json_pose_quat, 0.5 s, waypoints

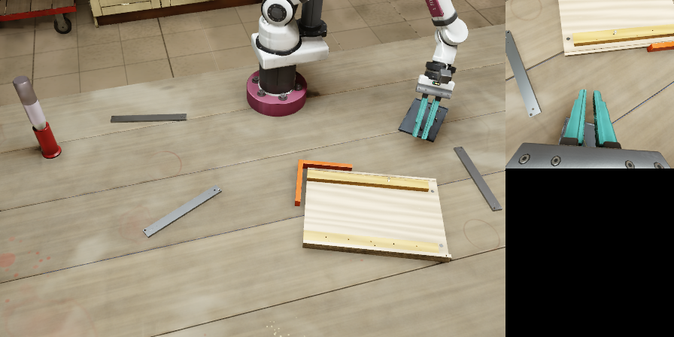R 294 284 818, 41 -30 -86, -58 -81 1, 11. Camera 1045 -352 1668, -65 18 -74, 26 97 0
{"arm": {"position": [0.294, 0.284, 0.818], "rotation": [0.086, 0.920, -0.292, 0.248], "gripper": 0.011}}

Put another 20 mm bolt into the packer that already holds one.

{"arm": {"position": [0.205, 0.370, 0.813], "rotation": [-0.012, 0.979, -0.188, -0.075]}}
